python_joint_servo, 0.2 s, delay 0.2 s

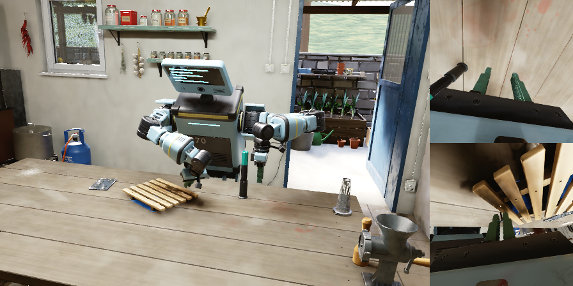R joints 122 -3 -111 79 -61 102 35, 386 -17 73, -45 -45 -77, 70 -72 1, 8. L joints 144 65 -111 116 -81 87 139, 449 332 172, 0 0 -100, 100 0 0, 44. Torso joints 367. Base. Camera 1818 453 691, -94 -22 -26, -24 97 3
right.servo_j([2.129, -0.059, -1.941, 1.371, -1.068, 1.785, 0.606])
right.gripper.move(0.008)
left.servo_j([2.511, 1.143, -1.939, 2.033, -1.410, 1.511, 2.422])
left.gripper.move(0.044)
torso.move(0.367)
base.move(0.000, 0.000, 0.000)

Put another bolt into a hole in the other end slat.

right.servo_j([2.113, -0.063, -1.952, 1.360, -1.079, 1.778, 0.605])
right.gripper.move(0.000)
